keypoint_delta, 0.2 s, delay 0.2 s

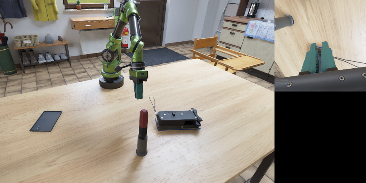R 19 429 672, 7 96 -28, -37 29 88, 12. Camera 584, 2 52 86, 100 -3 0

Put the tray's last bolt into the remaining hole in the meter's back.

R412465512513507524540499531
